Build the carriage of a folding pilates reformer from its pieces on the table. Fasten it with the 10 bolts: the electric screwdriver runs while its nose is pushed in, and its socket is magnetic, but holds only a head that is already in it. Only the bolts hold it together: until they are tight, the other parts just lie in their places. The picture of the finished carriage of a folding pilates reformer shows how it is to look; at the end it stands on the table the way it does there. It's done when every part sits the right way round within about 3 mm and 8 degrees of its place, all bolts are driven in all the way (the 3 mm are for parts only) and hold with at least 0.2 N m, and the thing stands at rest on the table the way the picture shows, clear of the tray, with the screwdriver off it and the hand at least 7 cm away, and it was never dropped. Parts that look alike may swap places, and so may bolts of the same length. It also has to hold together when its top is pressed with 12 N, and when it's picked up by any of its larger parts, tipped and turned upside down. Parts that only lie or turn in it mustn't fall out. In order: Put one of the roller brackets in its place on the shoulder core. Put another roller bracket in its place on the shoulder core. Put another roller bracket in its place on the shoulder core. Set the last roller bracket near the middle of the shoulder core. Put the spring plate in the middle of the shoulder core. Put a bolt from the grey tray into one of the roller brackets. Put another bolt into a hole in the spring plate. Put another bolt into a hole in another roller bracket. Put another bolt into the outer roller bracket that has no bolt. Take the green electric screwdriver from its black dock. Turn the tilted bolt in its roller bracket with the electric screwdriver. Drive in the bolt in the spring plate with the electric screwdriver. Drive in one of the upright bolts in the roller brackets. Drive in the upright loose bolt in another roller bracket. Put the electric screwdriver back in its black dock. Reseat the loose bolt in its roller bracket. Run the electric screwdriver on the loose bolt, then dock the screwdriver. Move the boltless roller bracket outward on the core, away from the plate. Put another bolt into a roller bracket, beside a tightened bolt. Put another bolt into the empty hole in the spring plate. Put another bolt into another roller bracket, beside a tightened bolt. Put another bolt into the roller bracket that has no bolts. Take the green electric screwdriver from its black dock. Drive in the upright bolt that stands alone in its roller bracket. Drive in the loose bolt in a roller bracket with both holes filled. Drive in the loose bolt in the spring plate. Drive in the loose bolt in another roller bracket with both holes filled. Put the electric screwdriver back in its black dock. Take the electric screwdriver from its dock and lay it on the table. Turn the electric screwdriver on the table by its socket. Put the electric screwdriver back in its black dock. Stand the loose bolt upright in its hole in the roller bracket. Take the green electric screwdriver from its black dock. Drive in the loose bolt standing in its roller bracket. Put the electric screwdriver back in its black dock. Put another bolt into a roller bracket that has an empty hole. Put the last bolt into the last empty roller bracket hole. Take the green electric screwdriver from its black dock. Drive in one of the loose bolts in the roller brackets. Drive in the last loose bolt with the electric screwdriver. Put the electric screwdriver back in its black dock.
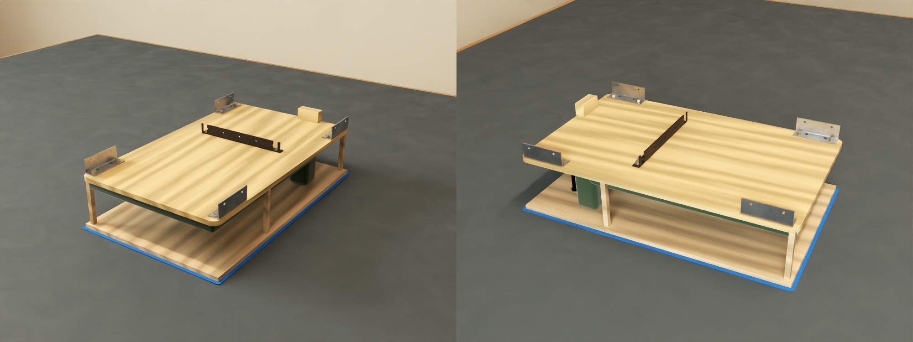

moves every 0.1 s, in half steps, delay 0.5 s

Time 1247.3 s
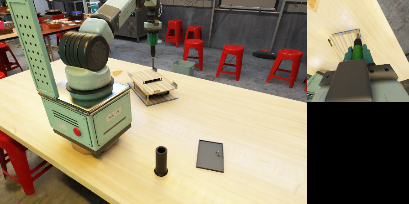C531 R500587561500600500591500542030e479512484

hold
R500510500
hold
hold
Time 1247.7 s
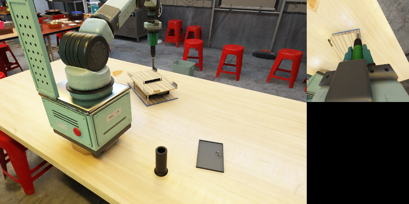C531 R500587561500600500591500542030e479512484

hold
hold
hold
hold
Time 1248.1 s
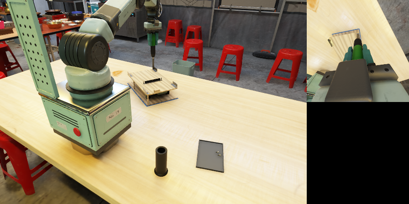C531 R500587562500600500591500542030e479512484

hold
hold
hold
R500510500
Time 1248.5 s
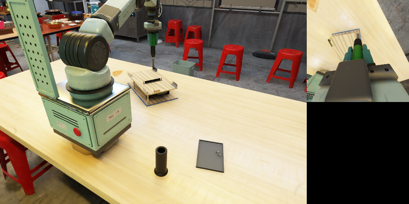C531 R500587562500600500591500542030e479512484

hold
hold
hold
hold
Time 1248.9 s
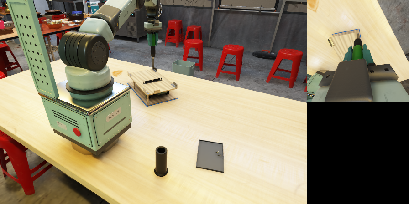C531 R500587562500600500591500542030e479512484

hold
hold
Re494498502
hold
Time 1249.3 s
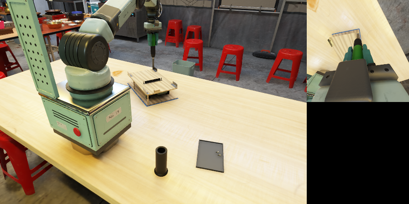C531 R500587562500600500591500542030e479512484

hold
hold
hold
R500510500
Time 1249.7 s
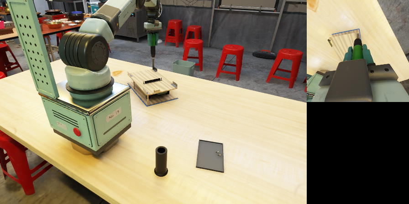C531 R500587561500600500591500542030e479512485

hold
hold
hold
hold
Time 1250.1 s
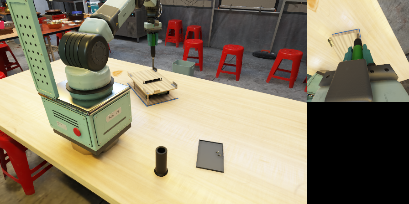C531 R500587562500600500590500543030e478512485

hold
hold
hold
hold
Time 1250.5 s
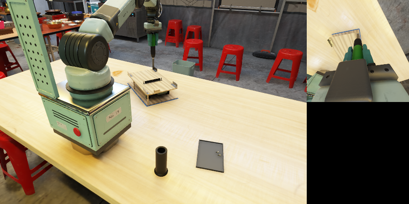C531 R500587562500600500591500542030e478512485

hold
hold
hold
hold
hold
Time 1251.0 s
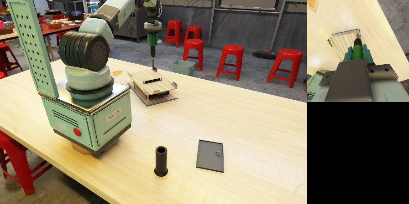C531 R500587562500600500591500542030e478512485

hold
hold
hold
hold
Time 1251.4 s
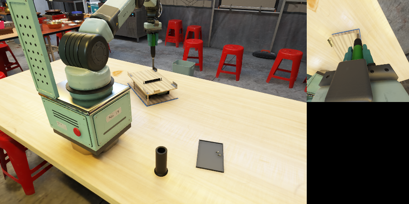C531 R500587562500600500591500542030e478512485

hold
hold
hold
hold
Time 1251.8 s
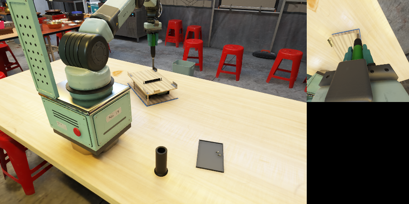C531 R500587562500600500591500542030e478512485

hold
hold
hold
hold
hold
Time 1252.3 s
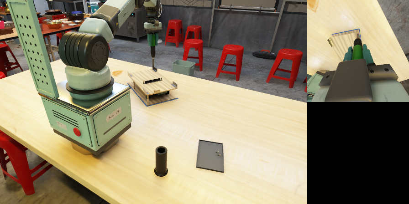C531 R500587562500600500591500542030e478512485

hold
hold
hold
hold
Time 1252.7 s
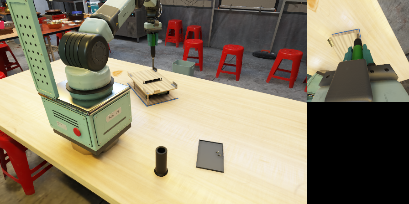C531 R500587562500600500591500542030e478512485

hold
hold
hold
hold
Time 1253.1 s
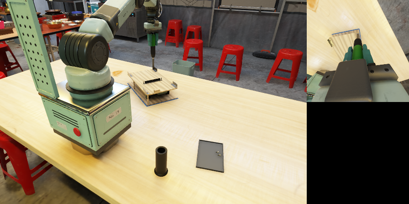C531 R500587562500600500591500542030e478512485

hold
hold
hold
hold
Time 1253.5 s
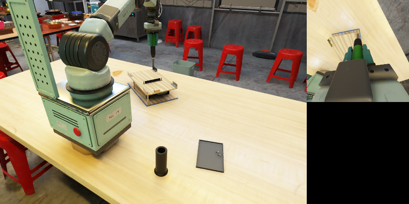C531 R500587562500600500591500542030e478512485

hold
hold
hold
hold
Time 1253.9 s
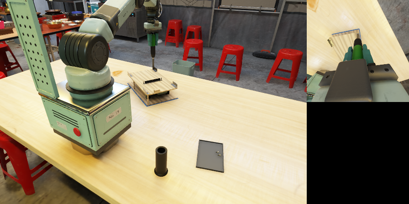C531 R500587562500600500591500542030e478512485

hold
hold
hold
hold
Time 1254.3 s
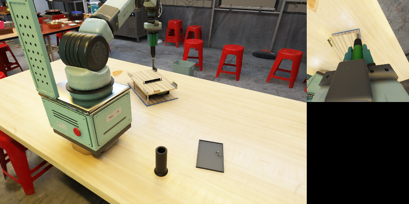C531 R500587562500600500591500542030e478512485

hold
hold
hold
hold
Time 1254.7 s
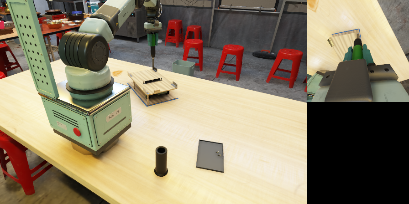C531 R500587562500600500591500542030e478512485

hold
hold
hold
hold
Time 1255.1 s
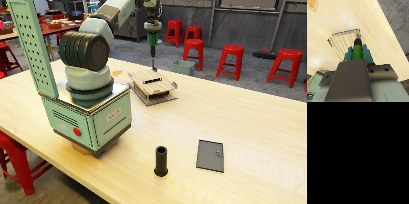C531 R500587562500600500591500542030e478512485

hold
hold
hold
hold
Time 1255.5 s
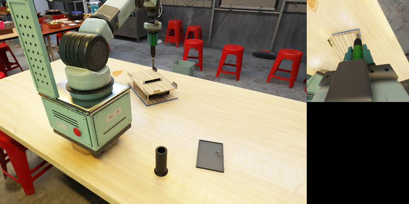C531 R500587562500600500591500542030e478512485

hold
hold
hold
hold
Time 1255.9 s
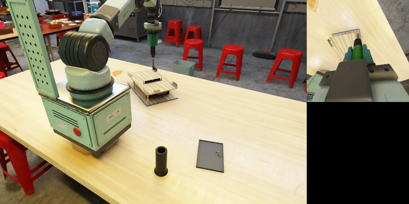C531 R500587562500600500591500542030e478512485

R502506499
R502502499
R500496500
R499492498
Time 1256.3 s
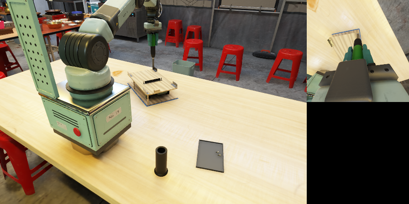C531 R500587562500600500591500542030e478512485

R500484497503500500500
R500472494
R496462493503500503500
R484464490
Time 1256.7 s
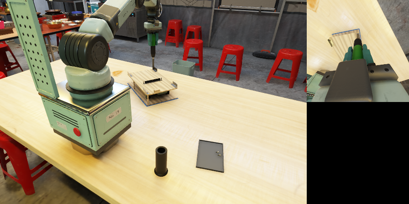C531 R500586561500600500591500542030e478512485

R464472483503500500500
R442482479
R423490472500500500500
R414496466
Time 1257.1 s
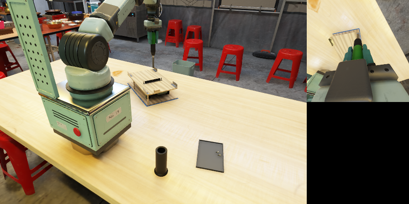C531 R500582561499600502591500542030e478508482

R409498463
R410498464
R413496464
R426498467
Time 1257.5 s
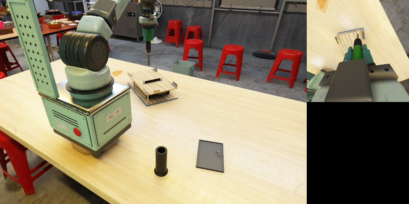C531 R489578556499600503591500542030e474497478

R444506475
R466512485
R483512493
R496508498
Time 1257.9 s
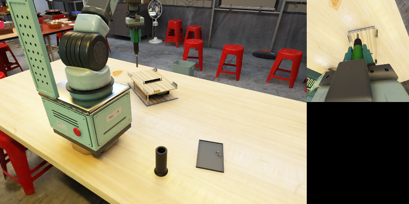C531 R470578548499600503591500542030e466487472

hold
hold
hold
hold
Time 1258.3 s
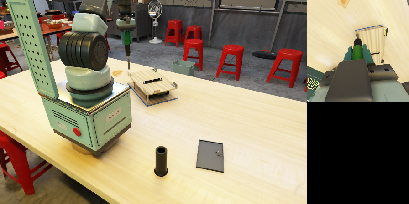C531 R462580545499600502591500542030e462484471

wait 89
R502500499
R505502493
R506504489
R506508492
R505514493
R502514496
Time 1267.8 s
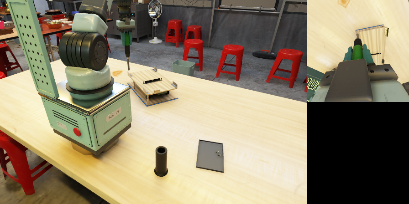C531 R462581545499600502591500542030e462484471

R500510500
R500506500
hold
R500500500
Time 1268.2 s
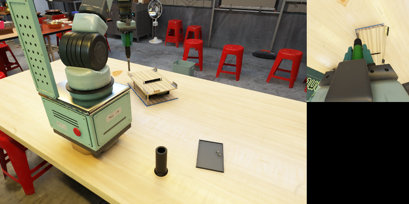C531 R463583543499600502591500542030e463484470

hold
R500498503
hold
R500496500
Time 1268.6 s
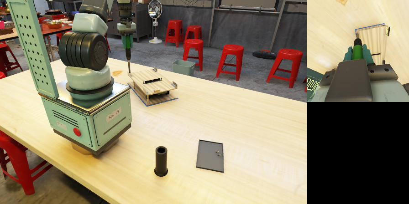C531 R463585543499600503591500542030e463485471

R499494498
R499492498
R499492498
R496494498
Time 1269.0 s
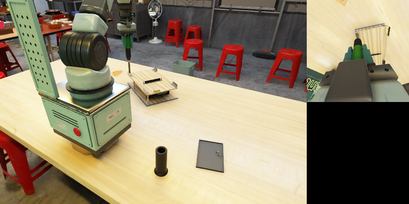C531 R463585543499600502591500542030e463485471

hold
hold
hold
hold
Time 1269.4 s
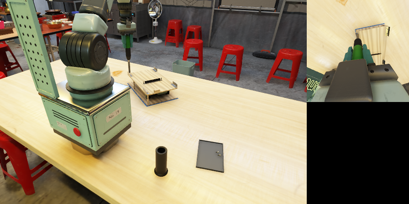C531 R463584543499600502591500542030e463484471

hold
hold
hold
hold
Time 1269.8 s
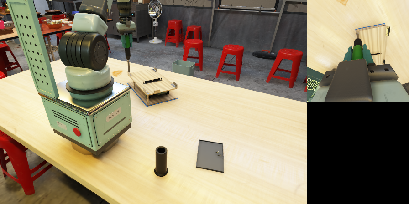C531 R463584543499600502591500542030e462484471

hold
hold
hold
hold
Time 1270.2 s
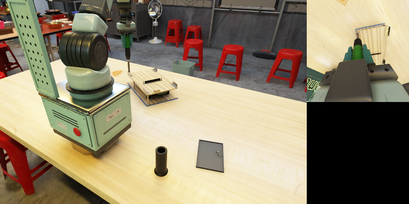C531 R463584543499600502591500542030e462484471

hold
hold
hold
hold
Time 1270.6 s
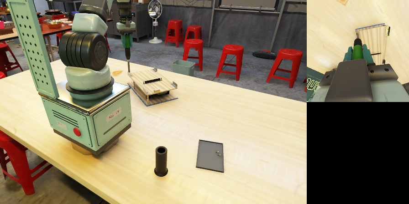C531 R463584543499600502591500542030e462484471

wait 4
R500500500
R498504501
R498508501
R500510500
R500514500
R499518498
R500516500
hold
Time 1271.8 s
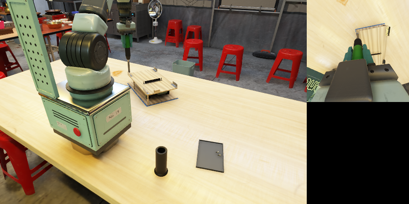C531 R462584543499600502591500542030e462485471

hold
R500508497
hold
hold
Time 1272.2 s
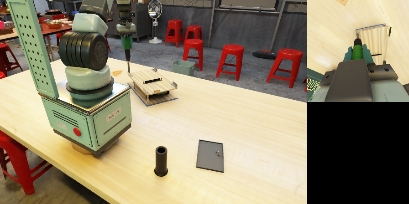C531 R462587543499600502591500542030e463485472

R500510500
hold
R500508500
hold
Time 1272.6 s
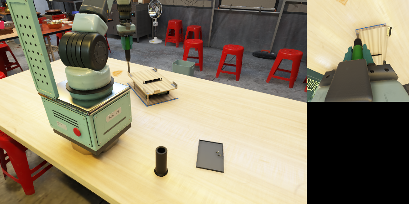C531 R462587543499600502591500542030e463485472

hold
hold
hold
hold
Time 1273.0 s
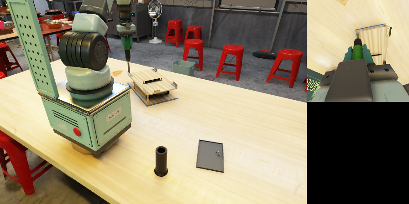C531 R462587543499600502591500542030e463486472

hold
hold
hold
hold
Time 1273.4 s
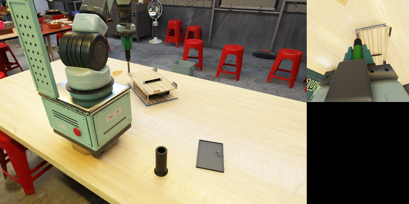C531 R462587543499600502591500542030e463486472

hold
R500508500
hold
hold
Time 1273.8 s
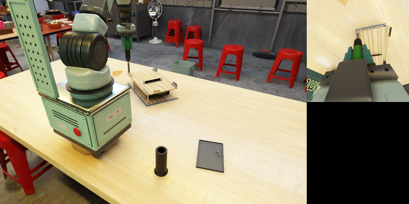C531 R462587543499600502591500542030e463486472

R500508497
hold
R500508500
R500508500
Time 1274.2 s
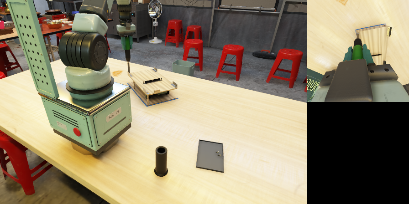C531 R462587543499600502591500542030e463486472

hold
hold
hold
R500510500
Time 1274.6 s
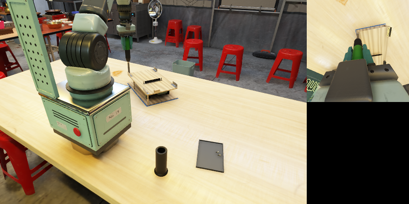C531 R462587543499600502591500542030e463486472

hold
R502508499
hold
hold
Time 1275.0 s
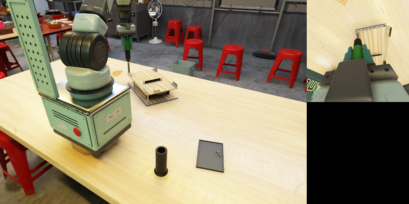C531 R462587543499600502591500542030e463486472

hold
hold
hold
hold
